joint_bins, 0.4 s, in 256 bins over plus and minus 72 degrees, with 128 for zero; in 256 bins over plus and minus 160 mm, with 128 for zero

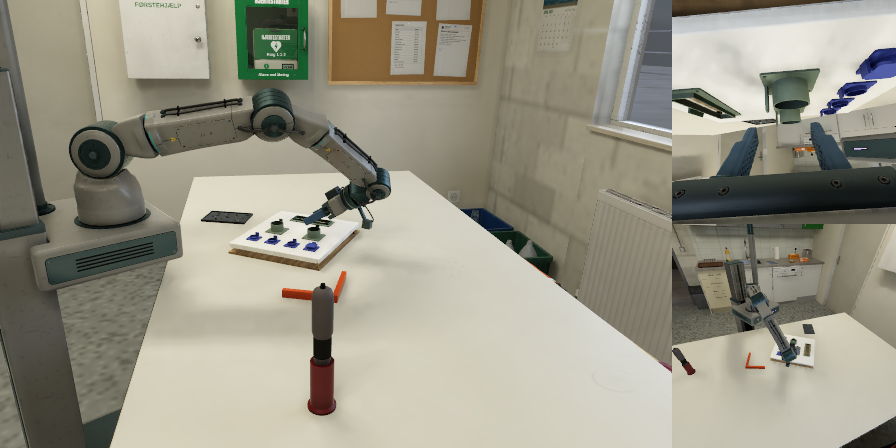R joints 35 74 23 61 13 92 38, 574 -95 90, -40 74 -54, -88 -47 0, 57. Torso joints 542. Base. Camera -253 -1186 569, 60 72 -34, 77 -64 2

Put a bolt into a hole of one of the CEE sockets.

119 125 131 138 131 119 131 21 128 128 128 128
